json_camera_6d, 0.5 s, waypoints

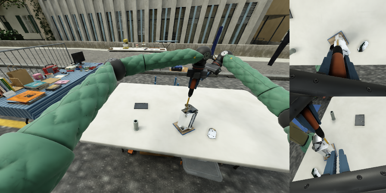R 438 -139 746, -68 70 23, -29 -53 80, 8. L 331 -69 670, 1 83 56, 93 20 -31, 29. Base. Camera 679, -1 -83 -56
{"right": {"position": [0.438, -0.139, 0.746], "rotation": [-0.680, -0.473, -0.561, -0.286, -0.534, 0.796], "gripper": 0.008}, "left": {"position": [0.331, -0.069, 0.670], "rotation": [0.368, -0.520, 0.771, 0.930, 0.199, -0.310], "gripper": 0.029}, "base": [0.000, 0.000, 0.000]}

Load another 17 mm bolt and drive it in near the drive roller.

{"right": {"position": [0.437, -0.139, 0.746], "rotation": [-0.679, -0.474, -0.561, -0.286, -0.534, 0.796], "gripper": 0.009}, "left": {"position": [0.332, -0.065, 0.673], "rotation": [0.371, -0.523, 0.767, 0.929, 0.203, -0.310], "gripper": 0.000}, "base": [0.000, 0.000, 0.001]}
